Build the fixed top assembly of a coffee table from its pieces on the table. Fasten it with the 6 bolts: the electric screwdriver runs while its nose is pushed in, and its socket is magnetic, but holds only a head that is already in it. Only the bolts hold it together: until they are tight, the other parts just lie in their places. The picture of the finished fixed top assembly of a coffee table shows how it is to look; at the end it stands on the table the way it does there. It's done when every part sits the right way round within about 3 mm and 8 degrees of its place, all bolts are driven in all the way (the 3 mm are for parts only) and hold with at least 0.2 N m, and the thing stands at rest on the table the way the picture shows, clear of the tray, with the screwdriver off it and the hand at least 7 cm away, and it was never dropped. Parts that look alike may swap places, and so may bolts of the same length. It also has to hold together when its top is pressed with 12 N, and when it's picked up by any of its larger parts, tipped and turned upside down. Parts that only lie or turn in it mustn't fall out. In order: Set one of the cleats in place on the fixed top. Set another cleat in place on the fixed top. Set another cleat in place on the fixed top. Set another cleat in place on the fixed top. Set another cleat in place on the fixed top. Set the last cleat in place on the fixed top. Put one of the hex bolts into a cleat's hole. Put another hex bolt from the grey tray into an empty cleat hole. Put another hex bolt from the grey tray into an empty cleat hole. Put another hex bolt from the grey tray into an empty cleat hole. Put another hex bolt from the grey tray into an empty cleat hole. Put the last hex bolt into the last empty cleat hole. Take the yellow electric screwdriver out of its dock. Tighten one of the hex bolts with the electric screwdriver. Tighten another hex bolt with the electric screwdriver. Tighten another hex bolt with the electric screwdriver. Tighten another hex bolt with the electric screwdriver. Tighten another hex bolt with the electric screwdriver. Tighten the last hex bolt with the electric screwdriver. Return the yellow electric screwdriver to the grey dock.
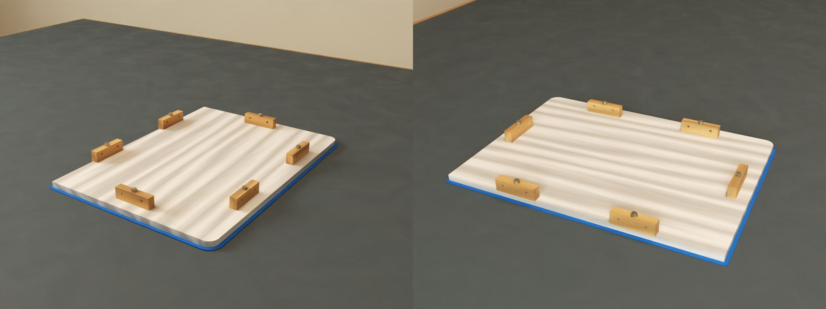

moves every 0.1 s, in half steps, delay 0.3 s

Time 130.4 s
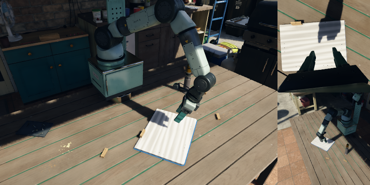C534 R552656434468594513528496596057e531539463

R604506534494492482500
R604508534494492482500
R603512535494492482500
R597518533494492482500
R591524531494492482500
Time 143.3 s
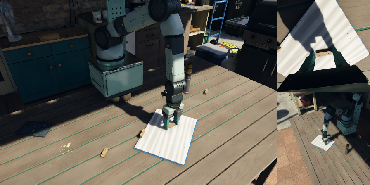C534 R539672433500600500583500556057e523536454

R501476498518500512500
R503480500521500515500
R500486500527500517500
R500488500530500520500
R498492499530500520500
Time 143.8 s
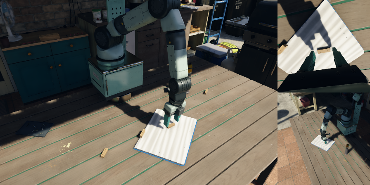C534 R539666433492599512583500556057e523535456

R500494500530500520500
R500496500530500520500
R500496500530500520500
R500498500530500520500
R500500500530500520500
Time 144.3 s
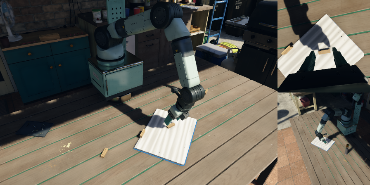C534 R539663433474588539583500556057e526546450

R500502500529500518500
R499504502527500517500
R500504500523500513500
R500506500517500511500
R500506500512500507500
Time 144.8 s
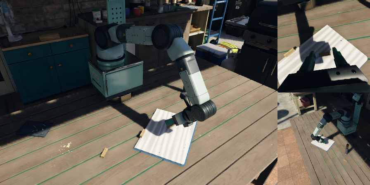C534 R539663433459569560583500556057e527565443

R499508502507500504500
hold
hold
hold
hold
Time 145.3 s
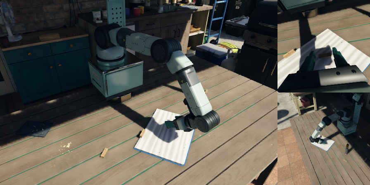C534 R539665433455560566583500556057e526575441

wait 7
R500502500
R500506500
R500512500
R500516500
R500518500
R500514500
R500512500
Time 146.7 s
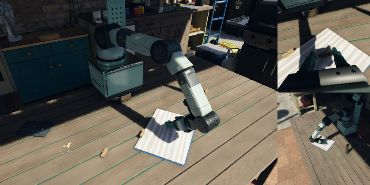C534 R539666433455560566583500556057e526578441

R500508500
R500506500
hold
hold
R501500498500500500460
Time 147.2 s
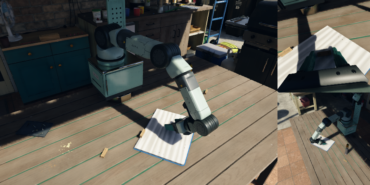C534 R539670433455560566583500556057e526580441

R500500500500500500460
R500500500500500500460
R500500500500500500460
R500500500500500500490
R500500500500500500490
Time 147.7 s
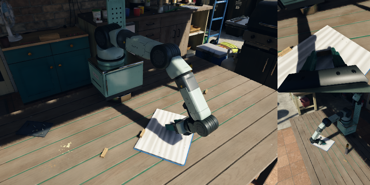C534 R539670433455560566583500556046e526581441

R500500500500500500490
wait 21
R500494500
R500486500498500499500
R504480498495498493500
R508476499493498486500
R511478499490496481500
R515480497485496475500
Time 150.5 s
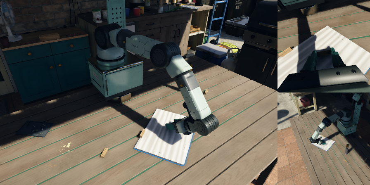C534 R540668433456561566583499556046e526576441

R518486497482494472500e499424517
R519488495480492471500
R519492495478492469500
R519494495477492468500
R518494497478492469500
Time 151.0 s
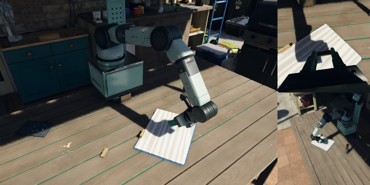C534 R543663432468577555579489561046e526558444

R519494495478492469500
R519496495477492471500
R519498495474490471500
R518500497476490473500
R518500497476490473500
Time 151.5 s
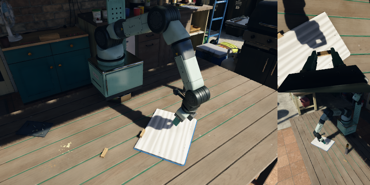C534 R549662431492594534568480571046e521541447

R518500497476490473500
R518500494473492473500
R519504495473492473500
R519504495472490474500
R518506497473490476500
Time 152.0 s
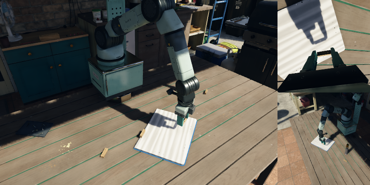C534 R554662430513598514557481580046e514533447

R518508497472490474500
R518510494472492477500
R518510494474492478500
R515514497477494481500
R513518497480494484500
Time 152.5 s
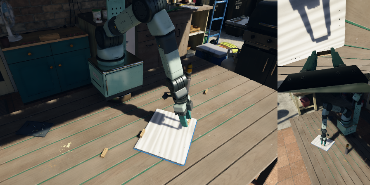C534 R559663429536593492545490589046e505534439

R507520498488496490500
R503520500
R500514500498500499500
hold
hold
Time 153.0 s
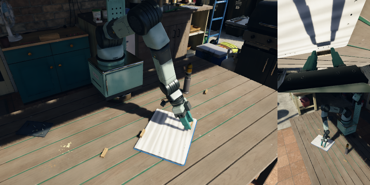C534 R562668429549585479540500592046e504543432

R500500500
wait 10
R500502500
R500504500
R500506500
R500506500
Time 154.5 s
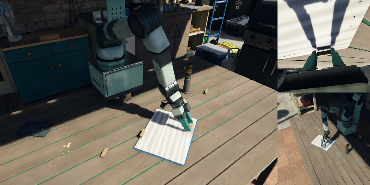C534 R562669429549584479540500592046e504544432

R500504500
R499504502
hold
R500502500
R500502500
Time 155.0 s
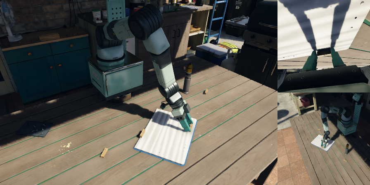C534 R562670429549584479540500592046e504545432

R500502500
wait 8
R500502500500500500515
R500502500500500500511
hold
hold
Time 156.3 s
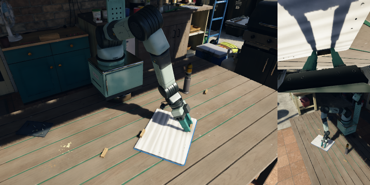C534 R562671429550584479540500592046e504546431

hold
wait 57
R501498498
R501492498
R497484500e489486501
R487470497
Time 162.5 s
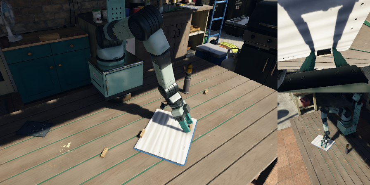C534 R562671429549584479540500592057e504545431

R474460491
R450456482500498497500
R428462474499496494500
R413472470498496493500
R406478467497496495500
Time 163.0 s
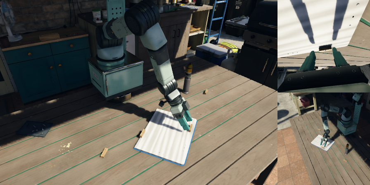C534 R558663427550584479540500592057e496538431

R400484464498496496500
R403488467499496494500e369504483
R403492467498496493500
R398494463498496493500
R401496466499496494500
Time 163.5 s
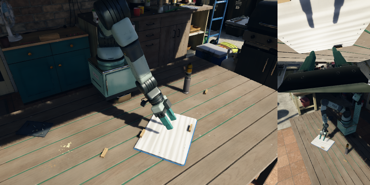C534 R533657418555581479536500593057e465535424

R401498466499496494500
R400500464497498495500
R398502463497498495500
R401506466498496493500
R401508466498496493500
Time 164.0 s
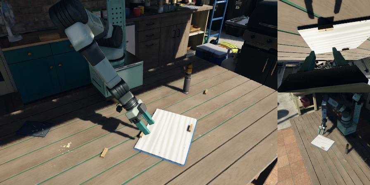C534 R506655408560577480533499594057e427540428

R400510464498498493500
R404514465497498495500
R407520468498498496500e418594578
R416524470498498496500
R437530476498498496500
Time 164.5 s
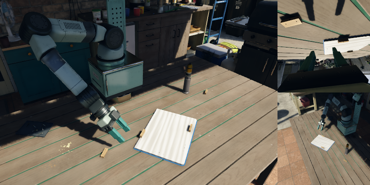C534 R477658397565573480530500595057e389563448

R457534483500498497500
R478530492
R491522498
R499512502
R500504500
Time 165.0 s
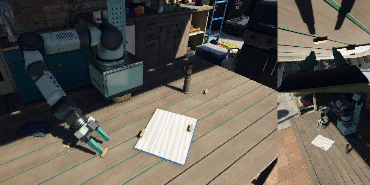C534 R462665391568571480528500596057e380581458

hold
hold
hold
hold
hold
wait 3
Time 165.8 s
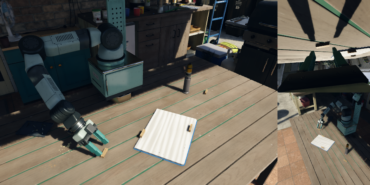C534 R461667391567571480528500596057e380582458

hold
R500502500
R500508500
R500514500
R500516500
R500516500
R500514500
R500512500
hold
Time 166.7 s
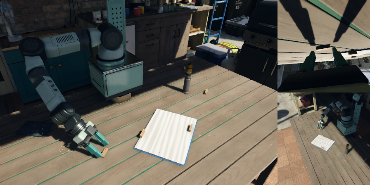C534 R461671392568571481528500596057e380585458

R500504500
hold
R500500500500500500460
R498500499500500500460
R500500500500500500460
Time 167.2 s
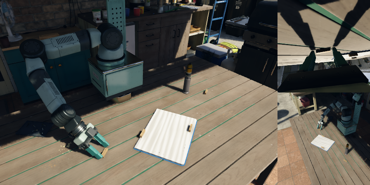C534 R461672392568571480528500596057e380586457

R500500500500500500490
R500500500500500500490
R500500500500500500490
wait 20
R500496500
R500490500
R503478500503502500500
R511466499510504500500
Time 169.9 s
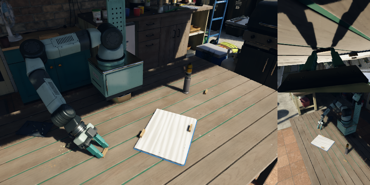C534 R461672392568571481528500596046e380586458

R520462498517508501500
R525468497523512503500
R533476498529516503500
R537480499532518503500
R537484499533518504500
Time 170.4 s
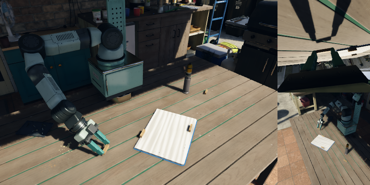C534 R464665391566573484533491594046e384575452

R537488499533518507500
R537490499532520508500
R537492499532520508500
R535492498532520508500
R537494499531520510500
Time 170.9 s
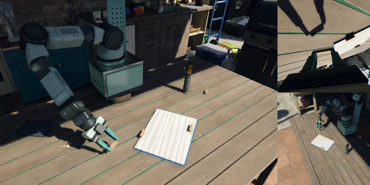C534 R474660391560580496549467581046e397562439

R538494498531520510500
R538496498531520510500
R535498498530520511500
R537498499528522513500
R538498498528522513500
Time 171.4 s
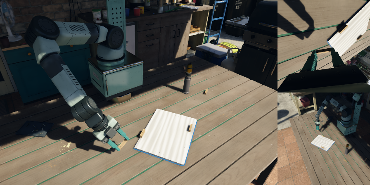C534 R484659391553584509566452557046e412555429

R537498499528520513500
R537500499530520514500
R535500498527522514500
R535502498526522516500
R535502498526520516500
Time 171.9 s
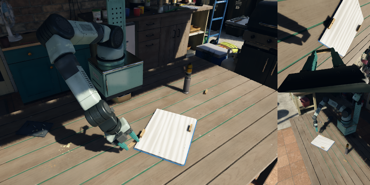C534 R494658391546586523581449528046e429552422

R540502499527520517500
R540504499526522519500e556518482
R537506499525522520500
R535508498525522520500
R538508498525520520500
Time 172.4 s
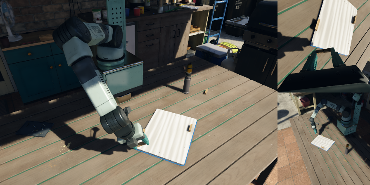C534 R504659390538585536592460499046e445555417

R537510499523520519500
R537512499522520521500
R535516498522518521500
R531520500519516518500
R526528500516514515500
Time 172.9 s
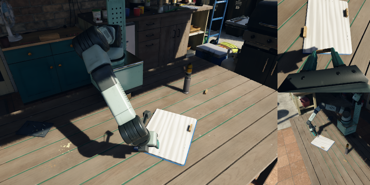C534 R515661390529582549594484471046e461562414

R517528498510510510500
R508526499
R501516498
R500508500500500500500
hold
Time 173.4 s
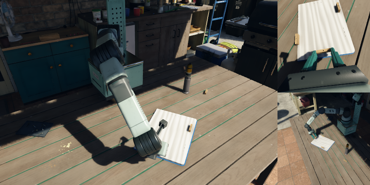C534 R521667390525579556592499460046e471573413

hold
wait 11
R500502500499500502500
R500506500496500502500
R500506500
R500504500
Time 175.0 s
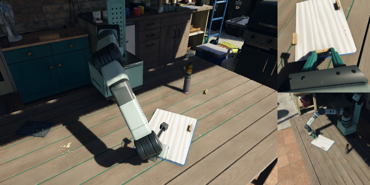C534 R521669390525579556592500460046e472574413

R500504500
R500504500
R500504500
R500504500
hold
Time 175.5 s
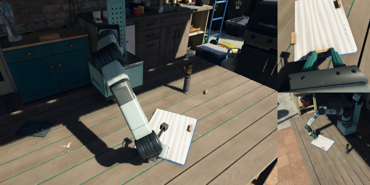C534 R521670390524580555592500460046e472574413

hold
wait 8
R500500500500500500514
R500500500500500500511
hold
hold
